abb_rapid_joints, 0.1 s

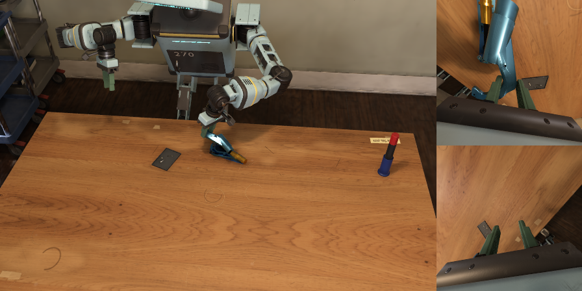R joints 127 65 -72 124 -91 98 -76, 466 -300 1032, 34 0 -94, -68 -69 -24, 40. L joints 107 31 -70 87 90 -91 104, 558 118 888, -6 -26 -96, 77 -63 13, 30. Torso joints 360. Base. Camera 1944 378 2157, -72 -11 -69, -12 99 -3
T_ROB_R: MoveAbsJ [127.5,65.0,-71.7,123.8,-90.6,98.5,-76.2], vmax, fine, tool0;
T_ROB_R: g_MoveTo 40.0;
T_ROB_L: MoveAbsJ [107.0,30.7,-70.4,87.2,89.8,-91.5,104.4], vmax, fine, tool0;
T_ROB_L: g_MoveTo 30.5;
Set_torso [360.4];
Set_base [0.0,0.0,0.0];

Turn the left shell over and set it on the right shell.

T_ROB_R: MoveAbsJ [129.2,65.2,-73.6,123.8,-90.2,97.7,-76.3], vmax, fine, tool0;
T_ROB_L: MoveAbsJ [107.6,31.5,-75.7,88.0,83.3,-93.1,110.8], vmax, fine, tool0;
T_ROB_L: g_MoveTo 0.4;
